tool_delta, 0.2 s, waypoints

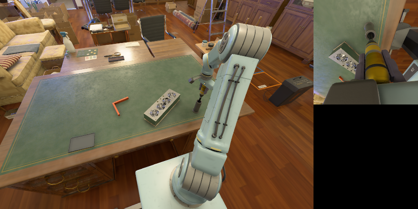R 284 551 599, 0 100 -1, 50 -1 -87, 33. Base. Camera 1523, 0 76 65, 100 0 0

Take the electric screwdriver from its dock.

R503494455500500501468 B500500500
